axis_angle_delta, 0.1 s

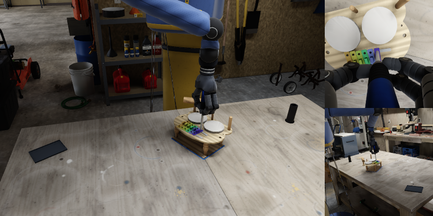R 621 235 196, 7 -1 -100, 74 67 4, 10, tips 0 -19 157, 15 14 159, -15 13 159. Base. Camera 1640 344 793, -83 -24 -50, -28 96 0

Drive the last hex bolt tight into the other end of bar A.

position: -0.1 -0.1 0.0; rotation: -0.43 0.90 0.09 0.1; gripper: 0.1; thumb: 0.0 1.4 -0.7; index: 0.0 -1.3 -0.7; middle: 0.0 -1.2 -0.6
base: 0.0 0.0 0.0
